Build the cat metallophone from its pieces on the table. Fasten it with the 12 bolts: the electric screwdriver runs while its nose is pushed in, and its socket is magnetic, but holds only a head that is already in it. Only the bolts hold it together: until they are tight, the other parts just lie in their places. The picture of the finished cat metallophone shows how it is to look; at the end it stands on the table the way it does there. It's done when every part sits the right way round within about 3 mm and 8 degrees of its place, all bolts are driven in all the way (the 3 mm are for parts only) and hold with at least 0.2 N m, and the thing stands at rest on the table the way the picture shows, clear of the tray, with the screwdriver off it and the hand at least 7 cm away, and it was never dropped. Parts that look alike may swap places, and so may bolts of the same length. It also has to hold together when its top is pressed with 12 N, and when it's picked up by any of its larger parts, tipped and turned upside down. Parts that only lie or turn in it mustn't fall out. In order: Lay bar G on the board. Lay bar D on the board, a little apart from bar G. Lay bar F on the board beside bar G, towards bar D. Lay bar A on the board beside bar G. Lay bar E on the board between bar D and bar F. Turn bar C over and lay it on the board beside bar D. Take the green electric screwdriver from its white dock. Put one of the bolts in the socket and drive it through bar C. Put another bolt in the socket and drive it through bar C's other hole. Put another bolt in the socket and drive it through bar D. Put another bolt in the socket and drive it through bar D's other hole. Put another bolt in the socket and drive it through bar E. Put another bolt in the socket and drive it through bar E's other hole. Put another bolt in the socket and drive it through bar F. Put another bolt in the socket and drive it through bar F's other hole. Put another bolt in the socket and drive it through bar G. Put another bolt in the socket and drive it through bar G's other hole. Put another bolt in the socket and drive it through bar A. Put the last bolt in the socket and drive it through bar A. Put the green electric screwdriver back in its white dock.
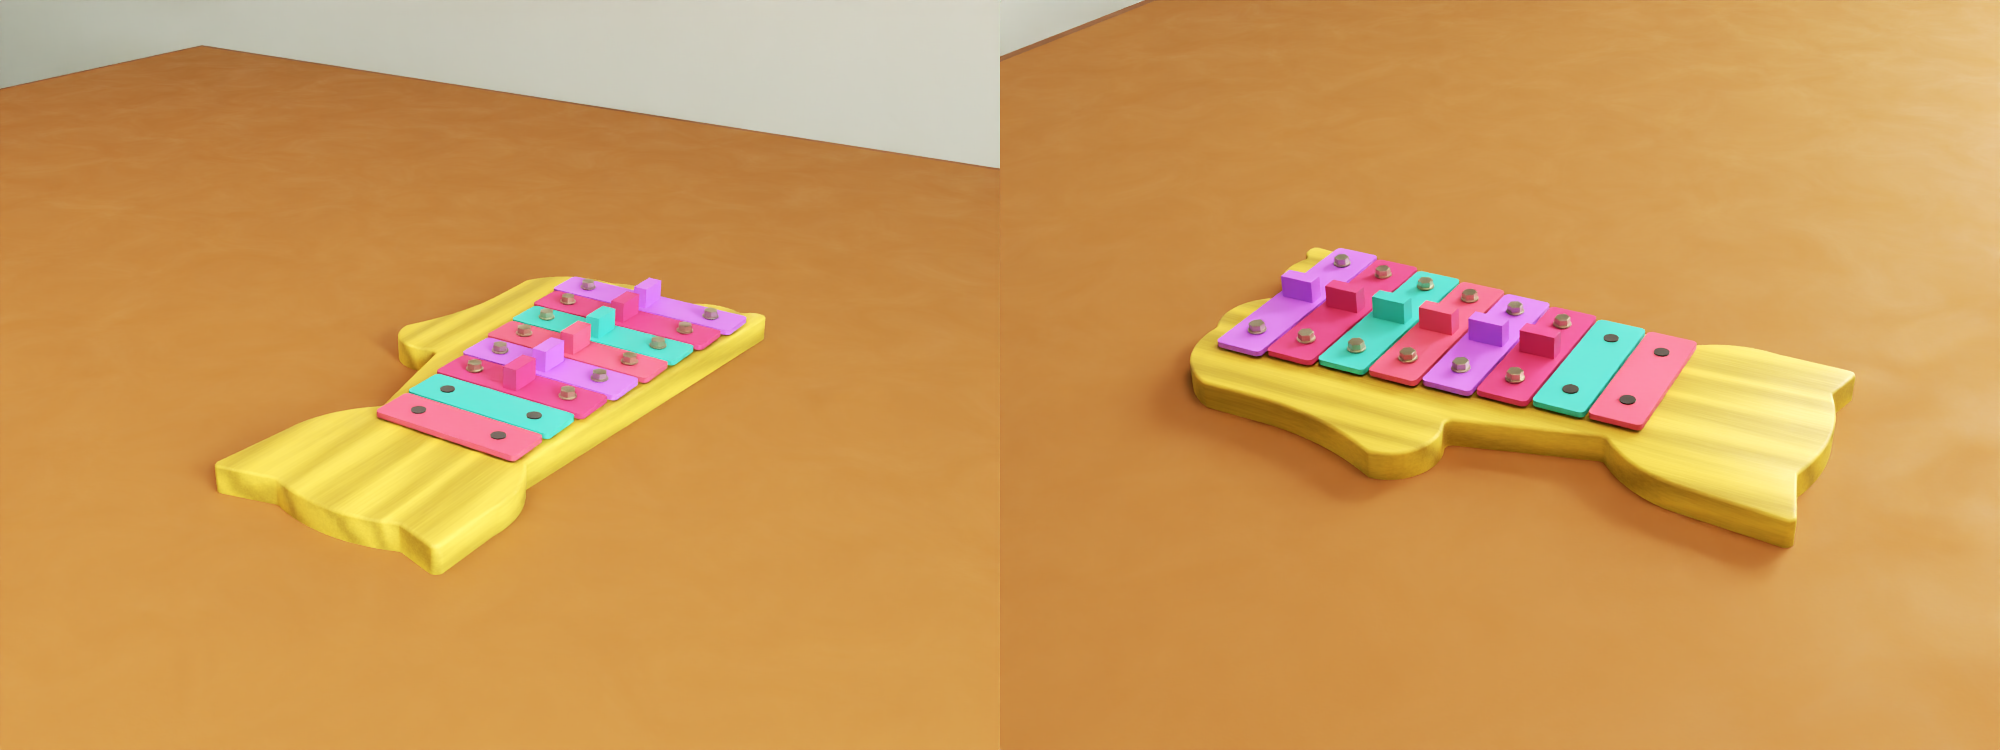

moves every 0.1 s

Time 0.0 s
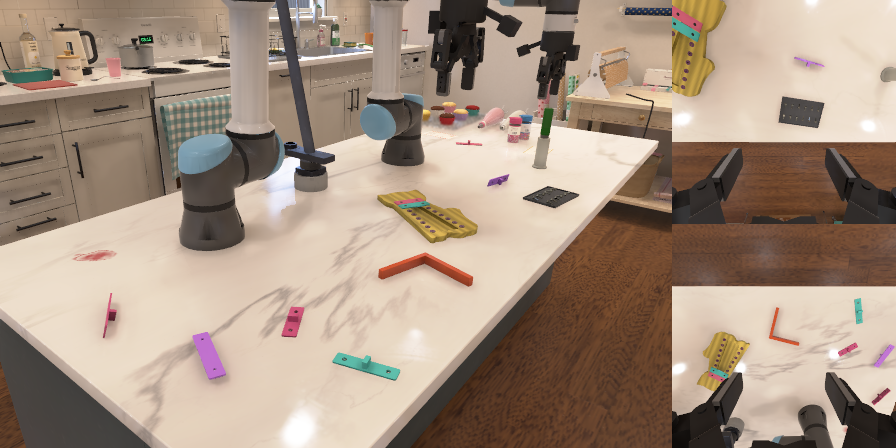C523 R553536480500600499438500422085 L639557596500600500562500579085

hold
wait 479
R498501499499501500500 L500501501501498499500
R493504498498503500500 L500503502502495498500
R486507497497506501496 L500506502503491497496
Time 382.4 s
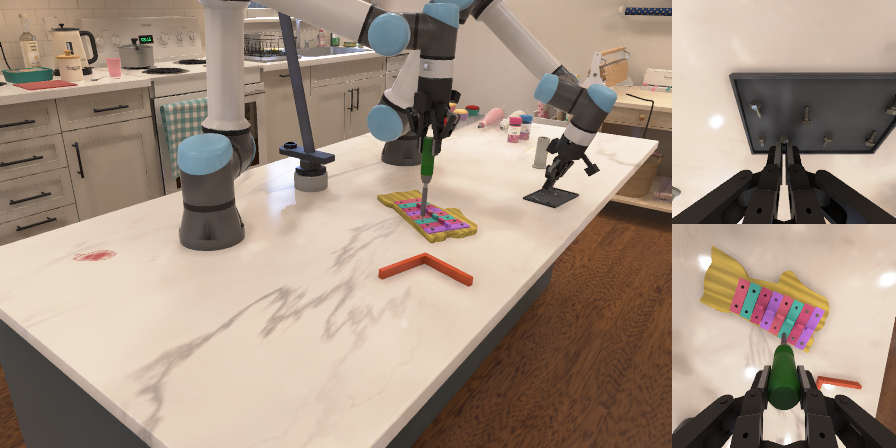C523 R555578546499600500573501431029 L657624614477594525427500432003

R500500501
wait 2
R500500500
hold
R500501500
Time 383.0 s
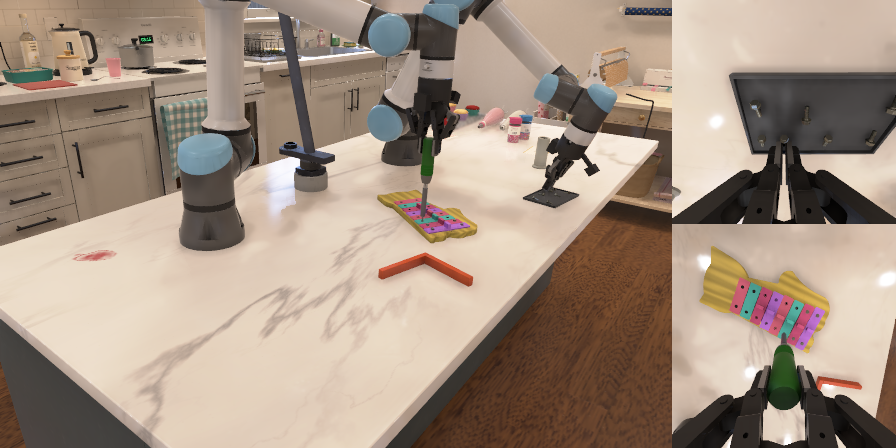C523 R555579546499600499573501432029 L657624614477594525427500432003

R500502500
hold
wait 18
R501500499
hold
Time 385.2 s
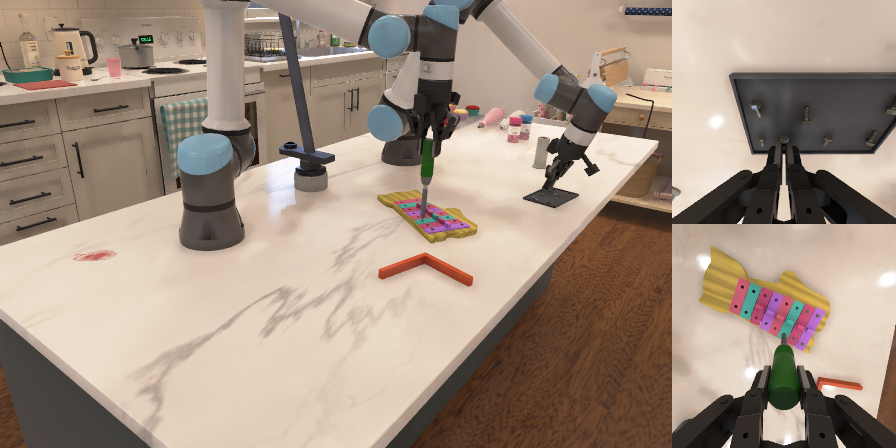C523 R555579546499600500573501432029 L657624614477594525427500432003

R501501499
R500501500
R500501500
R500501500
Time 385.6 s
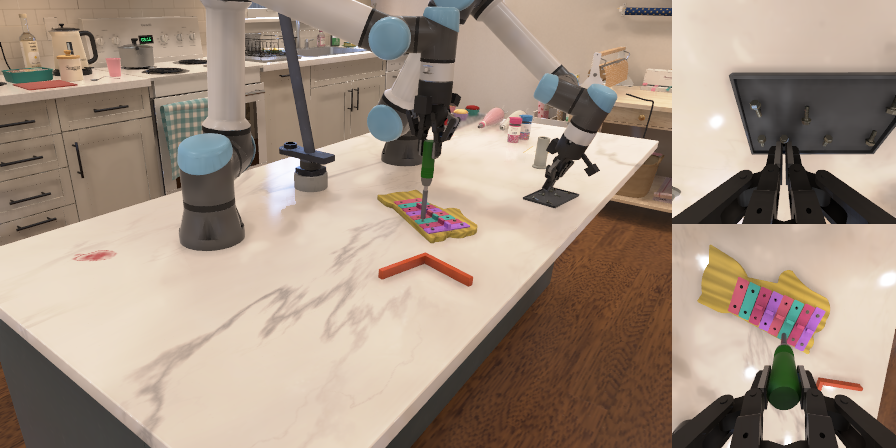C523 R555580546498600500573501431029 L657624614477594525427500432003

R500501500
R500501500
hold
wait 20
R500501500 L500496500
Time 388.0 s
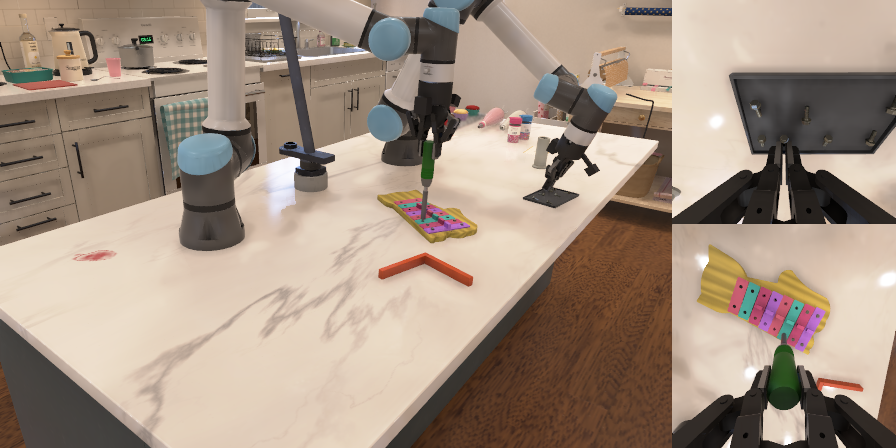C523 R555580546499600500573501431029 L657624614477594525427500432003

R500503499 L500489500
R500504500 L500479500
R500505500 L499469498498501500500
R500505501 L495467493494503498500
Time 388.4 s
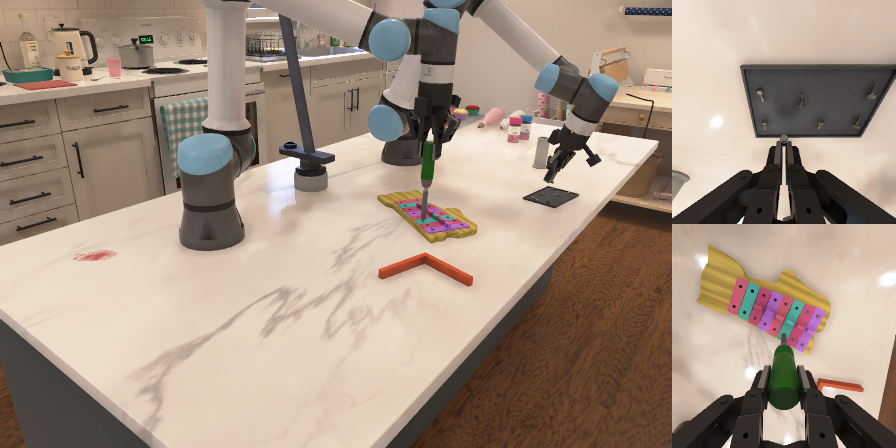C523 R556581546498600500573501432029 L657615614477594524426499432003

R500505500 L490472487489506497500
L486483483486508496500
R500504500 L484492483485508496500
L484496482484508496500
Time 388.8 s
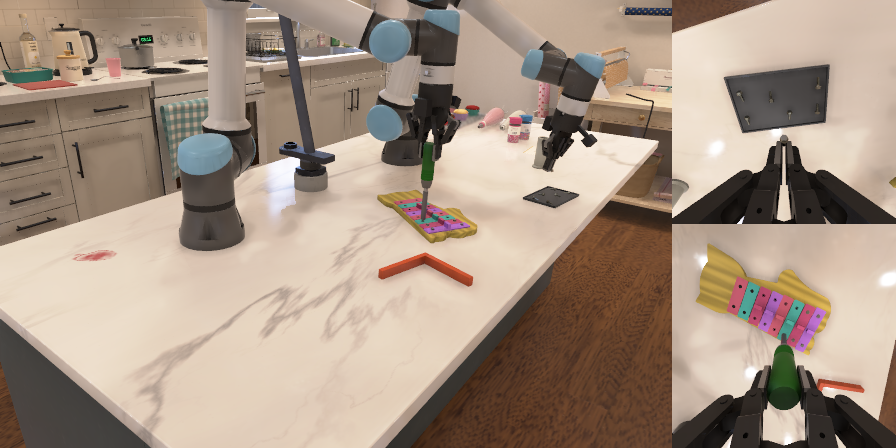C523 R556581546498600500573501431029 L651607607485599508419492441003

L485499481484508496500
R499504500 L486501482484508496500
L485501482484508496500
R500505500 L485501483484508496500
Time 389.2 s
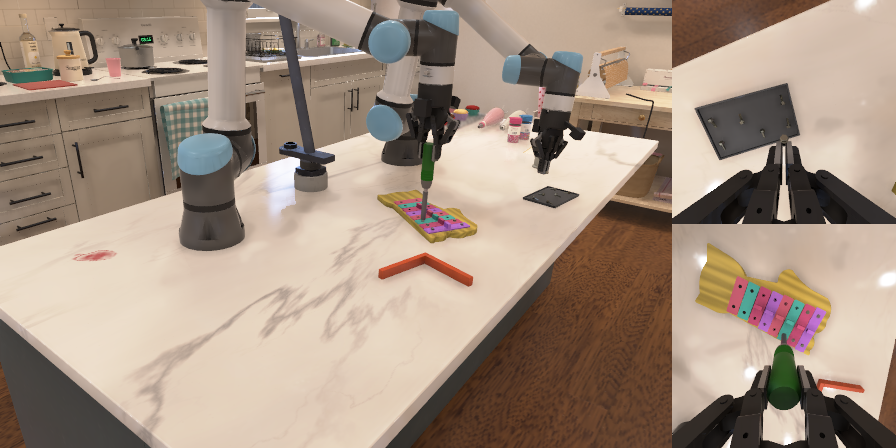C523 R555582546499600500573501432029 L645606598491599486412485455003

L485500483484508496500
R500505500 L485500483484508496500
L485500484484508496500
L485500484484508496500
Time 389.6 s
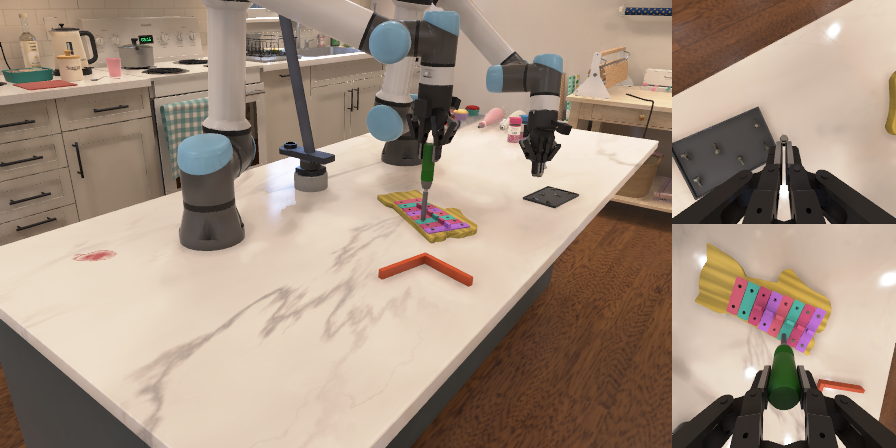C523 R556582546498600500573501432029 L638606591494593464406483470003

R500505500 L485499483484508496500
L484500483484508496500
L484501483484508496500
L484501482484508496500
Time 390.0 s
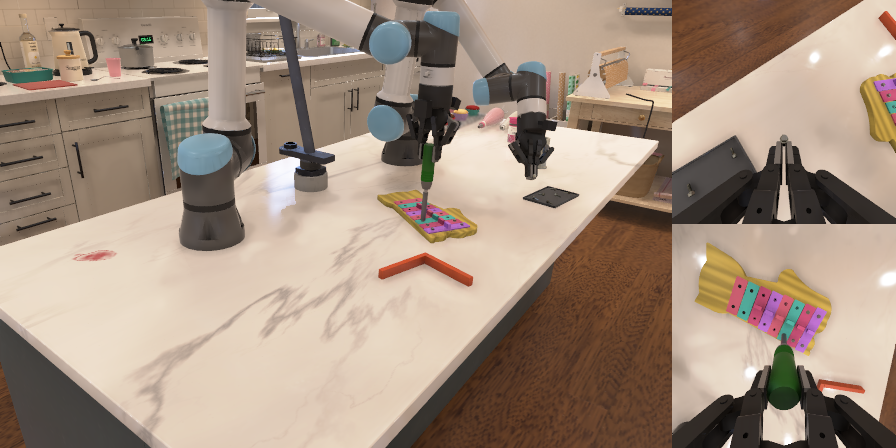C523 R556582546498600500573501432029 L632606584495584447403484484003

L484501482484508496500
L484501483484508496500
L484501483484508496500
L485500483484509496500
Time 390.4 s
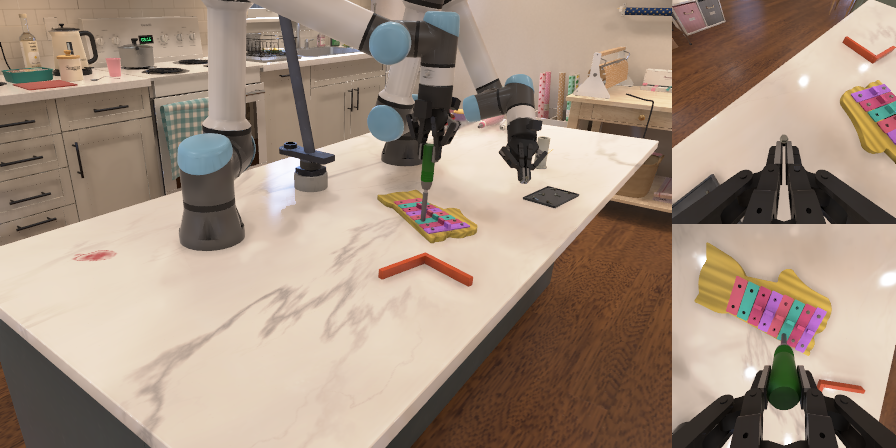C523 R556582546498600500573501432029 L624606576492569428401490501003

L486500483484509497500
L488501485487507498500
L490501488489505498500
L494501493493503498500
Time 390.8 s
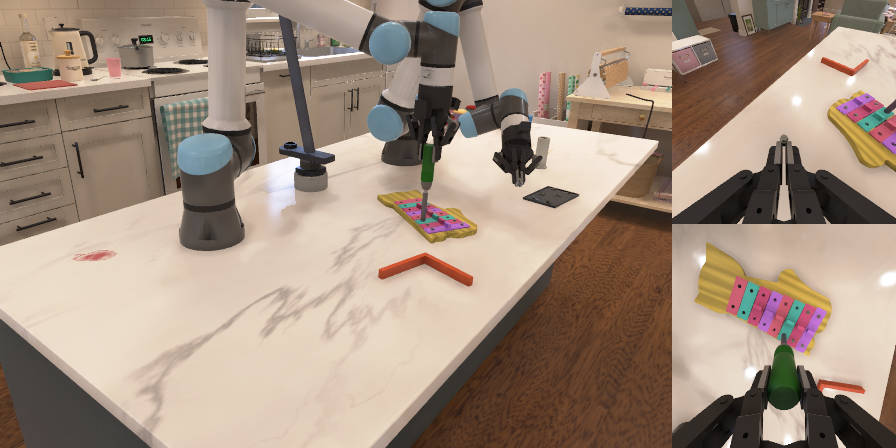C523 R556582546498600500573501432029 L618605569487554417401497513003

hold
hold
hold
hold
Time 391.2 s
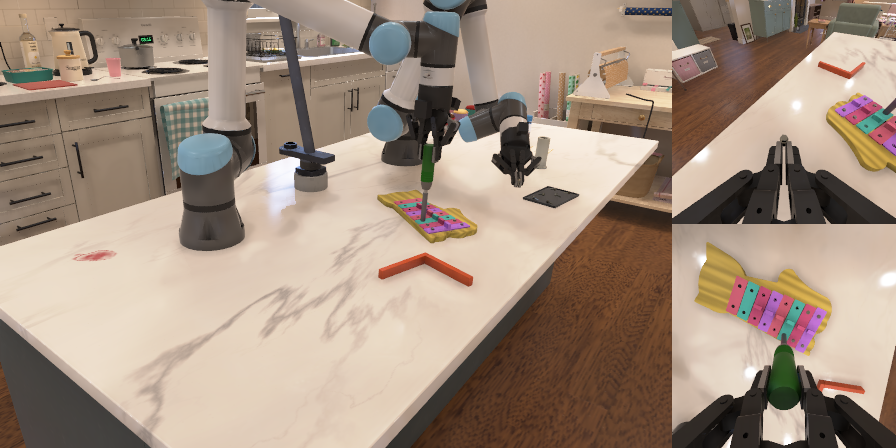C523 R556582546498600500573501432029 L618606569487552416401498514003

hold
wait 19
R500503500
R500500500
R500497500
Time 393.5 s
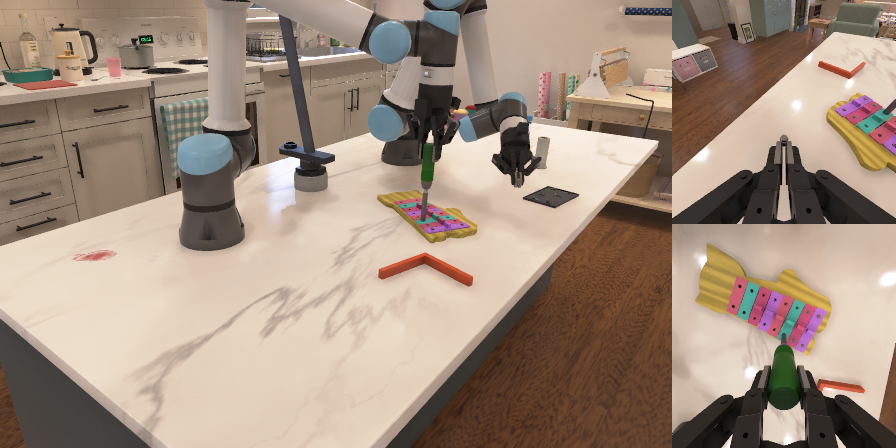C523 R556582546498600500573501432029 L618606569487552416401498514003

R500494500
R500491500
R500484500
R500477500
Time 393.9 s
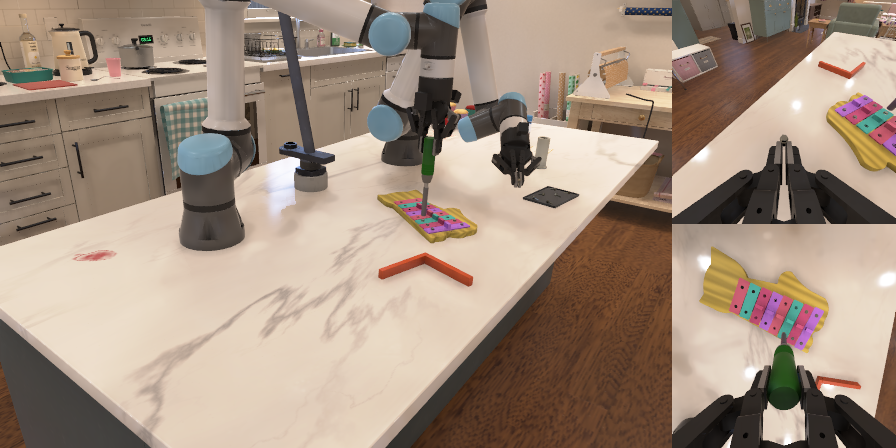C523 R555577546499600500573501431029 L618606569487552416401498514003

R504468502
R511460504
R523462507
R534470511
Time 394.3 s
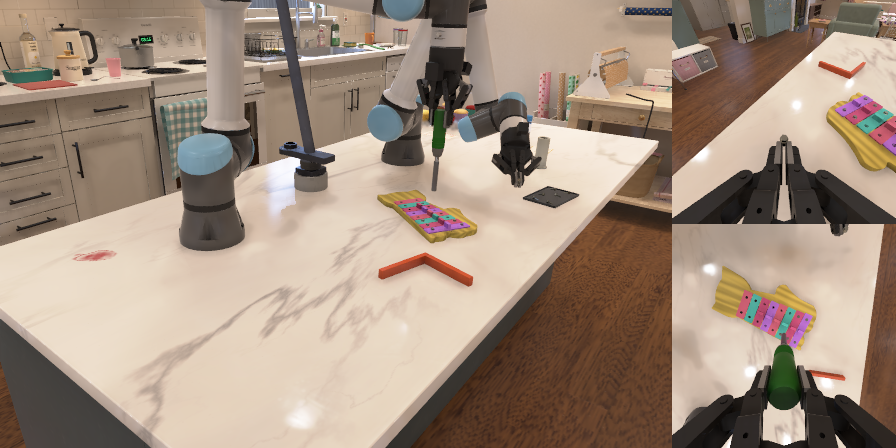C523 R561563547499600499573500431029 L618606569487552416401498514003

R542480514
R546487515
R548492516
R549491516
